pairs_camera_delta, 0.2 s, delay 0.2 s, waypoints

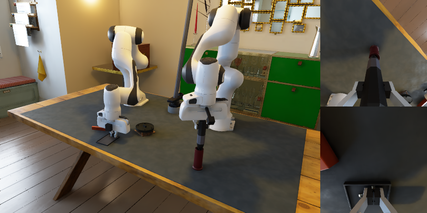R -262 161 1305, -3 94 35, 90 18 -40, 2. L 181 84 987, -2 94 35, -99 2 -12, 32. Camera 633, 3 -94 -35

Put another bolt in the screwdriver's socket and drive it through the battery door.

R: position x=+3 y=-55 z=-15 rotation rx=-2.0 ry=+5.3 rz=-2.1 grip=-2 | L: position x=-6 y=-119 z=-35 rotation rx=-0.1 ry=+0.0 rz=+0.2 grip=-32
